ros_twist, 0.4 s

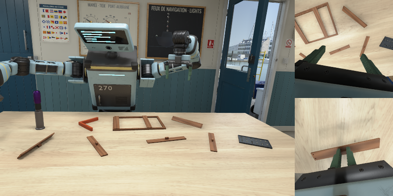R 570 -557 838, 0 0 -100, 97 26 0, 17. L 455 379 1072, 0 0 -100, 42 91 1, 110. Base. Camera 1458 104 1194, -97 11 -23, 10 99 4

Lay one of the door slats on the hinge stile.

right_twist: {linear: {x: -0.024, y: 0.067, z: 0.217}, angular: {x: -0.01, y: 0.00, z: -0.06}}
right_gripper: {position: 0.000}
left_twist: {linear: {x: 0.000, y: 0.000, z: 0.000}, angular: {x: 0.00, y: 0.00, z: 0.00}}
left_gripper: {position: 0.110}
cmd_vel: {linear: {x: 0.000, y: 0.000}, angular: {z: 0.000}}
